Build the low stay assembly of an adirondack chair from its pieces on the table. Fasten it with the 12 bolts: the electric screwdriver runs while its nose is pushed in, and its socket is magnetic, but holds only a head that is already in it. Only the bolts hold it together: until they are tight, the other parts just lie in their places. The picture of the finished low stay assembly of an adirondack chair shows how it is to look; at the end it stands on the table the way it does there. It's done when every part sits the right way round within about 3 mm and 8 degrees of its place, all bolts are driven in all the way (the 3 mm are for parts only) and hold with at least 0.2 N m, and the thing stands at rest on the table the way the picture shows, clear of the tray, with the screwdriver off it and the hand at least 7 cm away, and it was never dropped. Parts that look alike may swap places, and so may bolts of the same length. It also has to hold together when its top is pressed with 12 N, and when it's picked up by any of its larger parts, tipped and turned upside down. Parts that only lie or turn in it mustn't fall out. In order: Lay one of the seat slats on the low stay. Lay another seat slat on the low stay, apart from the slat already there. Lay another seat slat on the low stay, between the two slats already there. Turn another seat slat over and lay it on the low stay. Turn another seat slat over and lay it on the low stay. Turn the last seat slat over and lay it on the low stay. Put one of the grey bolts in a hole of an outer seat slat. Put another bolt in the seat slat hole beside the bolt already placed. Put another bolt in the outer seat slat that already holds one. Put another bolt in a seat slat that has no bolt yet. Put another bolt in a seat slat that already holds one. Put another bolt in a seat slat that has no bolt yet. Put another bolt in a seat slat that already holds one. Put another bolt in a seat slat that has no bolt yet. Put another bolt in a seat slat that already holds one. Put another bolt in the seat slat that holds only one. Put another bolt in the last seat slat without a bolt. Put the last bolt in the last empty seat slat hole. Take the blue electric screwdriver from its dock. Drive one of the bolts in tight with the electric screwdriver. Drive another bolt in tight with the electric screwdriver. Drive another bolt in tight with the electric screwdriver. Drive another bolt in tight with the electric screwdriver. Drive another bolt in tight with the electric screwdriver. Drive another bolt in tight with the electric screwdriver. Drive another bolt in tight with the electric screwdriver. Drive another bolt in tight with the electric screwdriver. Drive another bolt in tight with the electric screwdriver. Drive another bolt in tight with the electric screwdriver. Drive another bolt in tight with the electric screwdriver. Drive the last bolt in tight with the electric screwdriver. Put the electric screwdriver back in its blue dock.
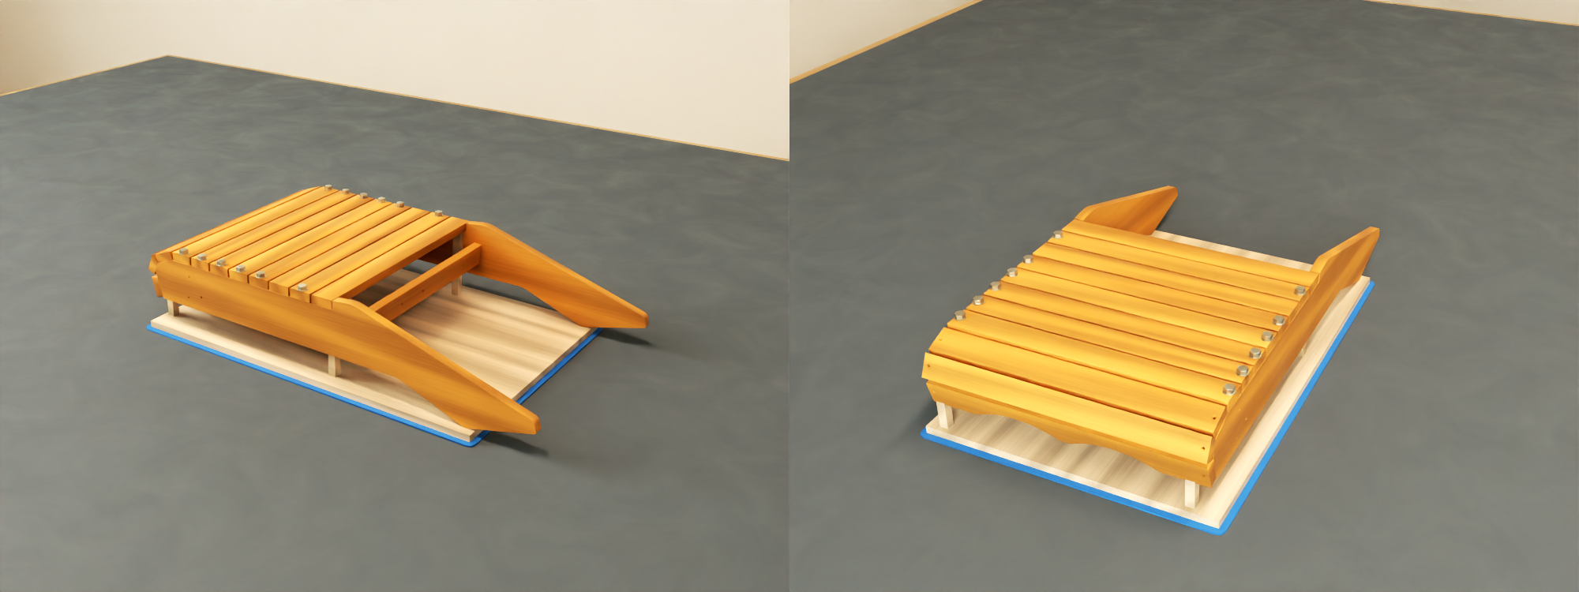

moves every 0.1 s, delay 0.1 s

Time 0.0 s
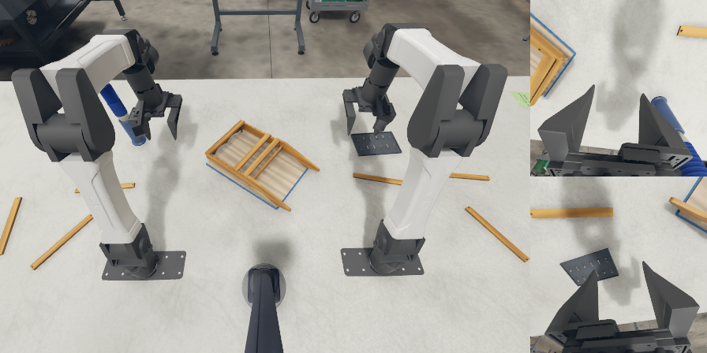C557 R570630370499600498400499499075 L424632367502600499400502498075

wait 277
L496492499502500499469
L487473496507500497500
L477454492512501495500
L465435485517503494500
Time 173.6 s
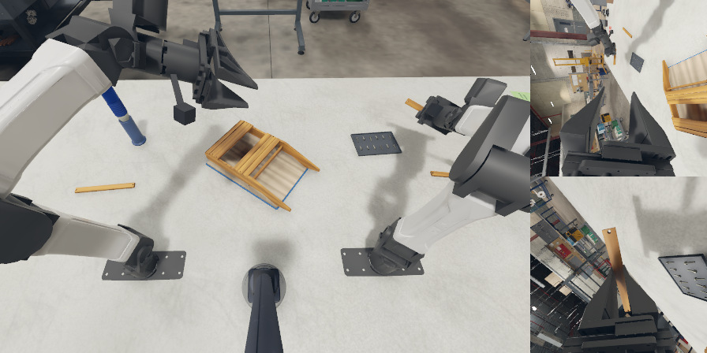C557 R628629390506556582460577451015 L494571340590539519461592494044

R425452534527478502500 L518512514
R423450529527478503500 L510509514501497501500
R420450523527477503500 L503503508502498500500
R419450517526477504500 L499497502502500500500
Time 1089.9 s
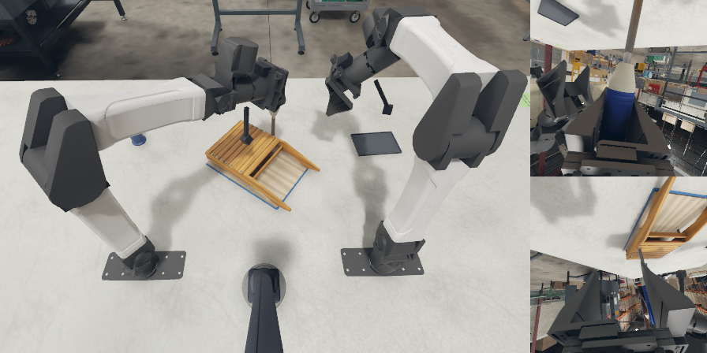C557 R544615383437577515475499403070 L509606383561539569424506564037

L507483509505500495500
L505495506502500498500
L502511501497500501500
L498528495492500504500
L494544490487500508500
L491558484482500511500
L488566482480499513500
L486571480478499514500
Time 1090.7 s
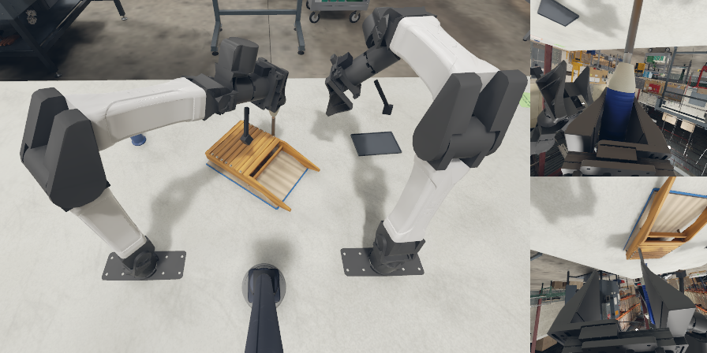C557 R544615383437577515475499403070 L509607383561540568424505565037

L484570479
L483568480479499514500
hold
L483567480480499515500
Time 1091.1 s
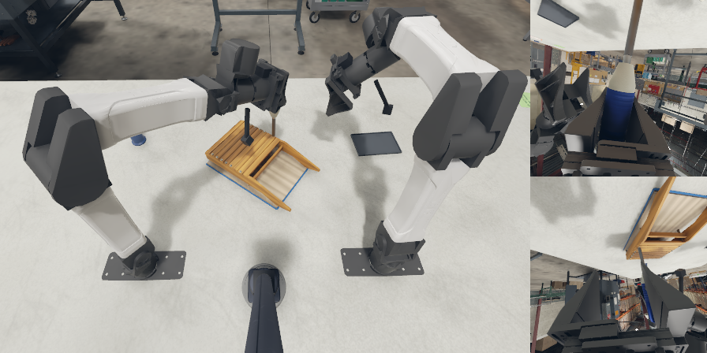C557 R544615383437577515475499403070 L509608383561541568424506564037

L482567481
hold
hold
L482568481
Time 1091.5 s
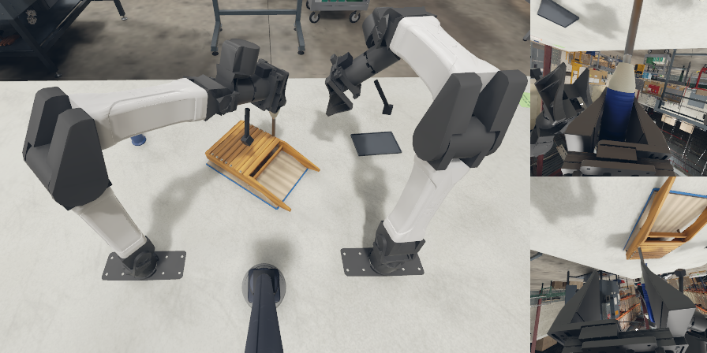C557 R544615383437577515475499403070 L509609383561541568424506564037

hold
L482568481480499515500
hold
hold
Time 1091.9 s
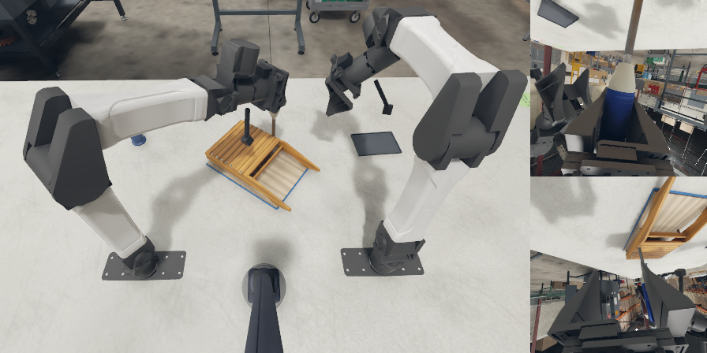C557 R544615383437577515475499403070 L509609383561541568424506564037

hold
hold
hold
hold
